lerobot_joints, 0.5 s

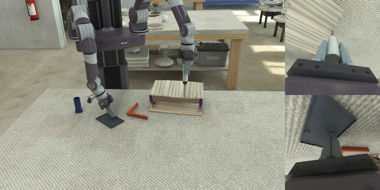R joints -7 69 33 81 -60 -25 -8, 397 -63 29, 10 38 -92, -96 27 0, 6. L joints 22 34 28 79 1 38 -117, 472 349 277, 0 -1 -100, 100 -8 0, 34. Torso joints 854. Base. Camera 1728 -164 841, -87 18 -46, 23 97 -4
{"right_j1.pos": -7.3, "right_j2.pos": 69.0, "right_j3.pos": 33.1, "right_j4.pos": 81.3, "right_j5.pos": -60.0, "right_j6.pos": -24.6, "right_j7.pos": -7.7, "right_grip.pos": 6, "left_j1.pos": 21.6, "left_j2.pos": 33.8, "left_j3.pos": 28.4, "left_j4.pos": 79.3, "left_j5.pos": 0.6, "left_j6.pos": 38.4, "left_j7.pos": -116.9, "left_grip.pos": 36, "t1.pos": 854.0, "forward.pos": 0.0, "left.pos": 0.0, "turn_left.pos": 0.0}

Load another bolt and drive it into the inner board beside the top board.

{"right_j1.pos": -7.5, "right_j2.pos": 71.1, "right_j3.pos": 33.0, "right_j4.pos": 79.3, "right_j5.pos": -59.0, "right_j6.pos": -24.6, "right_j7.pos": -7.6, "right_grip.pos": 9, "left_j1.pos": 21.4, "left_j2.pos": 34.6, "left_j3.pos": 28.7, "left_j4.pos": 79.0, "left_j5.pos": 0.2, "left_j6.pos": 37.7, "left_j7.pos": -116.4, "left_grip.pos": 26, "t1.pos": 853.6, "forward.pos": 0.0, "left.pos": 0.0, "turn_left.pos": 0.0}
